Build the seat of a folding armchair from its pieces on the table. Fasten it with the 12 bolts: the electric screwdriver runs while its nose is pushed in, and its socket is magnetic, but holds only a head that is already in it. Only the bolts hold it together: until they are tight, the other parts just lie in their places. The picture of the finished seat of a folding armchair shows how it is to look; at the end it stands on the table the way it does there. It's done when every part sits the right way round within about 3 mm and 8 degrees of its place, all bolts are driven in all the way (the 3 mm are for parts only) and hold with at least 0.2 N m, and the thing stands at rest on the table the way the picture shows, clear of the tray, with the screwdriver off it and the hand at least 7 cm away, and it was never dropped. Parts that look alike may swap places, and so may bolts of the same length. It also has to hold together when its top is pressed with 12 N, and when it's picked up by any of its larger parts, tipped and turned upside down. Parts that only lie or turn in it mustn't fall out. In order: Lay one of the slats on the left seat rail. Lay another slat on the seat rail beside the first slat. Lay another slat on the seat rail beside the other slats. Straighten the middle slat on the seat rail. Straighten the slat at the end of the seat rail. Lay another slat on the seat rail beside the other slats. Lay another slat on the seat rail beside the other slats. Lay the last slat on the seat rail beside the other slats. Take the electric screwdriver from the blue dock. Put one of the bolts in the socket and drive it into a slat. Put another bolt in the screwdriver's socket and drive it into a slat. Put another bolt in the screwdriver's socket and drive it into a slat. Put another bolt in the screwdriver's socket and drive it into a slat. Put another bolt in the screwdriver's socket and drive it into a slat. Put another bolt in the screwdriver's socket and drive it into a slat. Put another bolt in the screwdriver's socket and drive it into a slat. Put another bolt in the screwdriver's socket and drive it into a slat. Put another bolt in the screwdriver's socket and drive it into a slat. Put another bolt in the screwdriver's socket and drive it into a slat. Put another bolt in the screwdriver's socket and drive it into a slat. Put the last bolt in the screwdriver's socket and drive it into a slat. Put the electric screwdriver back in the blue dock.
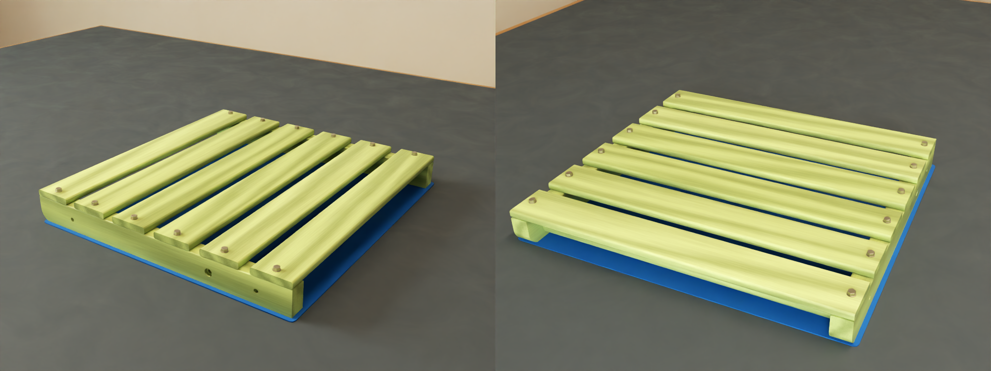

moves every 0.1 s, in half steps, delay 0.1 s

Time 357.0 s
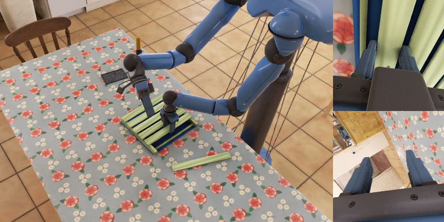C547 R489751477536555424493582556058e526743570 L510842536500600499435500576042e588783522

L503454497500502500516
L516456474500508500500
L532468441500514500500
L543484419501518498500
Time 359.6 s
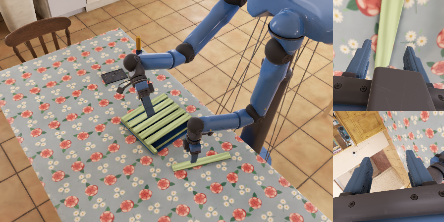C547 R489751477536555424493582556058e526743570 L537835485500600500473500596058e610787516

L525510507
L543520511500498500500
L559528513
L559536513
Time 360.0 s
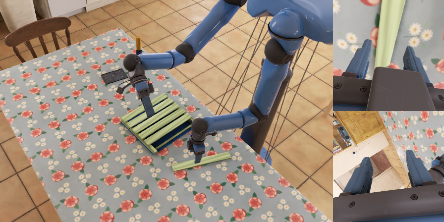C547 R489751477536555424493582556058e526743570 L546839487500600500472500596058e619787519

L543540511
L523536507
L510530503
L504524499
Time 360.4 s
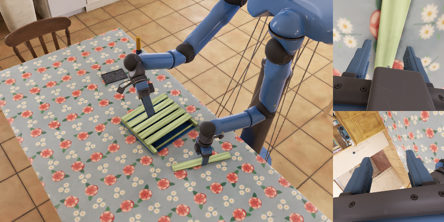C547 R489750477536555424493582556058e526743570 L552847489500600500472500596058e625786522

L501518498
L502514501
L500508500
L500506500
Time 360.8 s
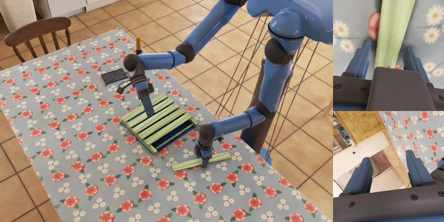C547 R489751477536555424493582556058e526743570 L552850489500600500472500596058e625786522

L500504500
L500502500
hold
L500500500500498500467
hold
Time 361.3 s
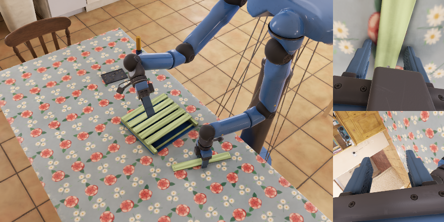C547 R489751477536555424493582556058e526743570 L552851489500600500472500596058e624786522

L500500500500500500500
hold
hold
hold
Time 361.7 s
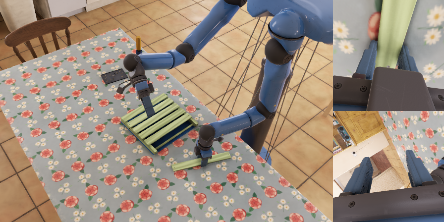C547 R489751477536555424493582556058e526743570 L552851489500600500472500596039e624786522

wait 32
L500498500
L500480500
L500458500
L497434497503504505500
L489418495503506511500
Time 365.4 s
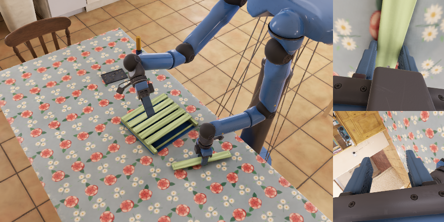C547 R489751477536555424493582556058e526743570 L552845489499600500472500596039e625786522

L481412488506510523500
L473412479507516531500
L468414476510520536500
L464412473511522541500
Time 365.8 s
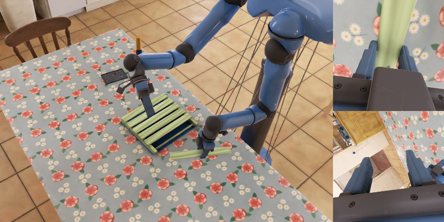C547 R489750477536555424493582556058e526743570 L548828486484599505481492598039e625786523

L462412474510522543500
L463410477510522543500
L465410479510522543500
L465410479512522543500
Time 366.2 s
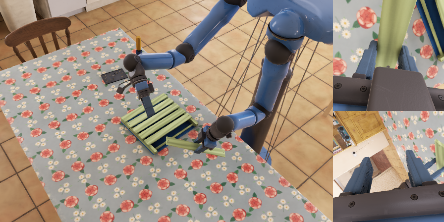C547 R489751477536555424493582556058e526743570 L539806480452586519505481598039e617787520

L467414478511522541500
L471420479510520536500
L479440485508514528500
L488462490505508518500
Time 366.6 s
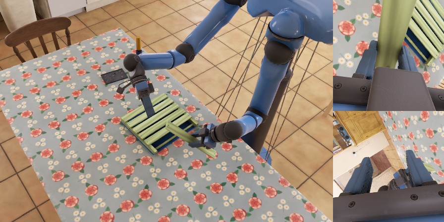C547 R489751477536555424493582556058e526743570 L532787475434567534526478594039e611787511

L495482496
hold
hold
hold
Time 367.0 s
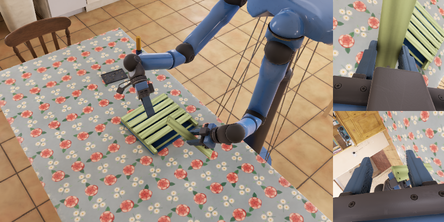C547 R489751477536555424493582556058e526743570 L531784474431563537530478593039e610786510

hold
hold
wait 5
L502500501499502502500
L498508512496512501500
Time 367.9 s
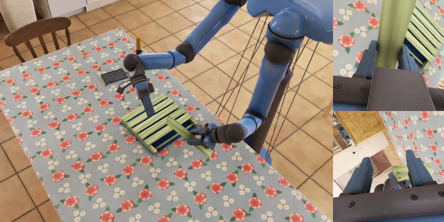C547 R489751477536555424493582556058e526743570 L531784474431563537529478593039e610786510

L494520527487524500500
L491534543477540501500
L492546554473554500500
L489554557468560501500
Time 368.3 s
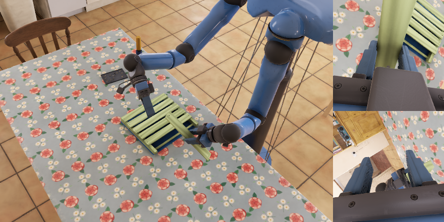C547 R489751477536555424493582556058e526743570 L530790481441567544551490585039e609786511

L488556555468560501500
L490556555468560501500
L492554554468560501500
L492554554468558501500
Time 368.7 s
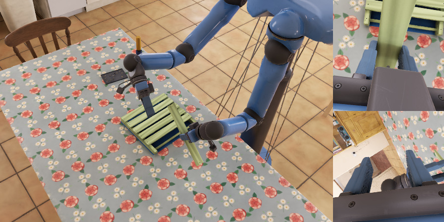C547 R489751477536555424493582556058e526743570 L527801492459577549581506558039e607786511

L490552553468558503500
L489552551468560503500
L487552550468560501500
L485550550468560501500
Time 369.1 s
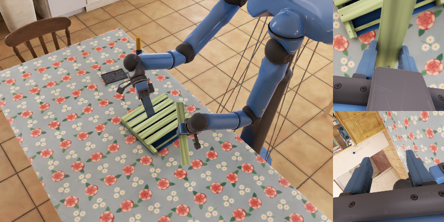C547 R489751477536555424493582556058e526743570 L525813504480588542598516513039e605786513

L485548550468560501500
L485548550468560501500
L484548547468558503500
L482550545470558504500
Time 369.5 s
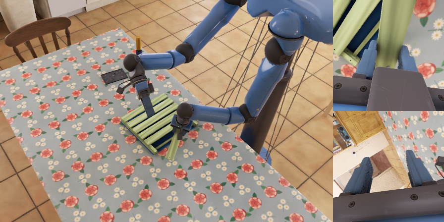C547 R489751477536555424493582556058e526743570 L521826516497598522590512458039e600786516

L485548544472556502500
L487536536479542502500
L491522524485528502500
L497510512492516500500
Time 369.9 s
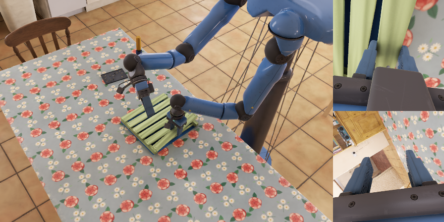C547 R489751477536555424493582556058e526743570 L518836525500600503569502427039e597785519

hold
L500500500
hold
hold
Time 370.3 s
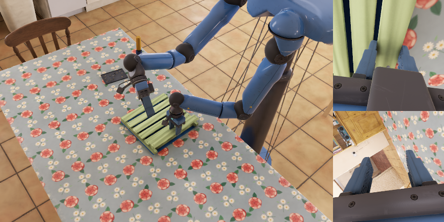C547 R489751477536555424493582556058e526743570 L517837526501600500565500424039e596785519

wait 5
L502502501
L502512501
L502520501
L502522499
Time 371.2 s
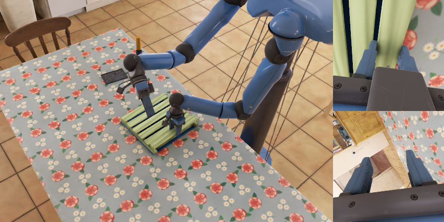C547 R489751477536555424493582556058e526743570 L518838526501600500565500424039e597785519

L502518499499500502500
L502512501
L500510500
L500506500
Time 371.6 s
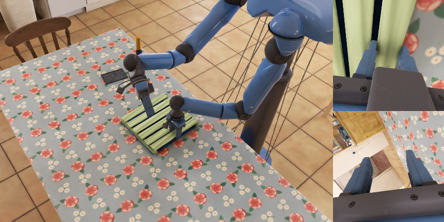C547 R489751477536555424493582556058e526743570 L518842526500600500565500424039e598785519

L499504502
hold
L499502502
L498502499
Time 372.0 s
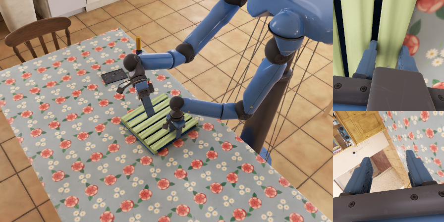C547 R489751477536555424493582556058e526743570 L518843526500600500565500424039e598785519

L499502498
L501502496
L505502497
L504502499
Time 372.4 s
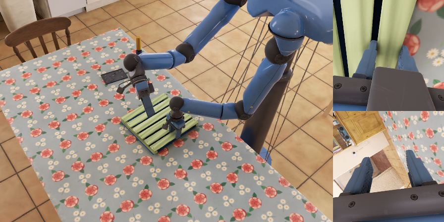C547 R489750477536555424493582556058e526743570 L518844526500600500565500424039e598785519

L501502502
L499502504
L498502501
L498502499
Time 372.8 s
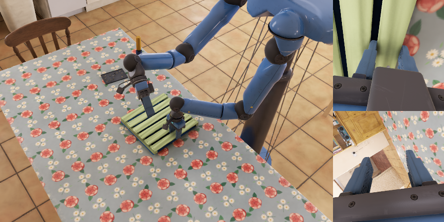C547 R489751477536555424493582556058e526743570 L518844526500600500565500424039e597785519

L499502496
L501504498
hold
hold
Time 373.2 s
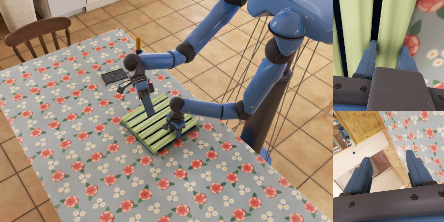C547 R489750477536555424493582556058e526743570 L518844526500600500565501424039e598785519

hold
hold
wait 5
L500504500501500498514
L500504500501500498503
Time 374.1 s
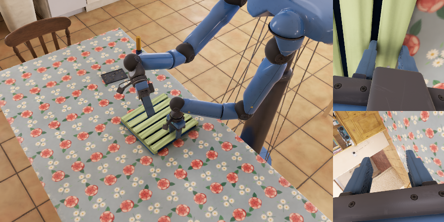C547 R489750477536555424493582556058e526743570 L518844526500600501565501424039e597785519

hold
hold
hold
hold
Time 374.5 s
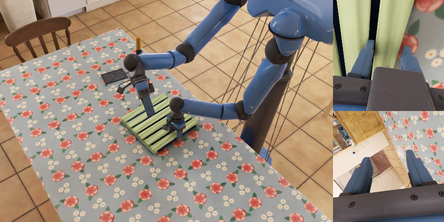C547 R490750476536555424493582556058e526743570 L518844525500600501565501424044e597785519

hold
hold
hold
hold
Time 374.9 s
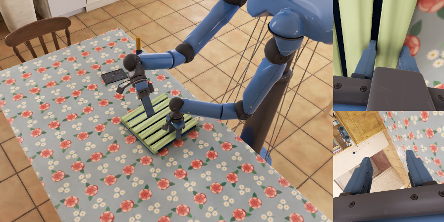C547 R489751477536555424493582556058e526743570 L518845526501600501565500424042e597785519

hold
hold
hold
hold
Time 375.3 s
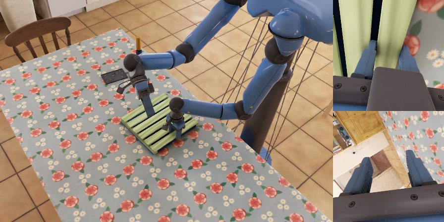C547 R489750477536555424493582556058e526743570 L518845526500600501565500424042e597785519

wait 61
L501498498
L501490498
L500480500
L499468502
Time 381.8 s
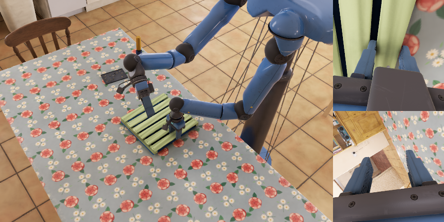C547 R489751477536555424493582556058e526743570 L518843525500600501565500424042e597785519

L501456502
L502458501
L502466499
L502480501
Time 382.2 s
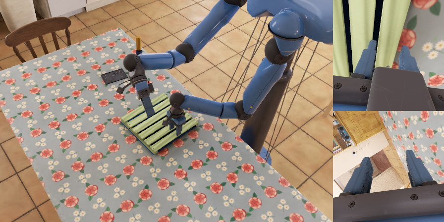C547 R489751477536555424493582556058e526743570 L518835526500600501565500424042e597785519

L500492500
hold
hold
hold
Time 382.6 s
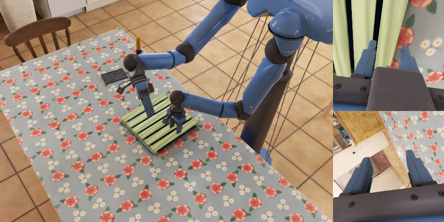C547 R489751477536555424493582556058e526743570 L518833525500600501565500424042e597785519

hold
R500492500 L502494501
R500480500e500482500 L502482501e502482501
R502466501e502464501 L500466500e502462501
R502454501e502452501 L500454500e502450501
